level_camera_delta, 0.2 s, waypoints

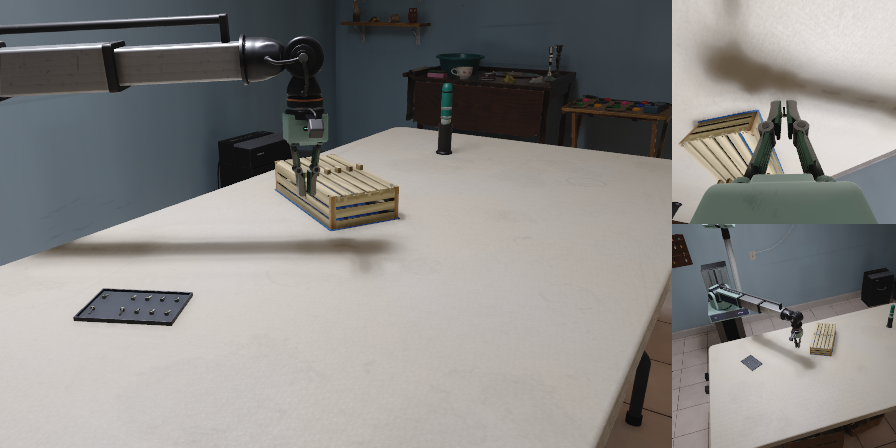R -56 334 1094, 0 100 -5, -96 -2 -27, 6. Base. Camera 449, 0 35 94, 100 1 0

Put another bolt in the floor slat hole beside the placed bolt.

R554494541518493506494 B500500500
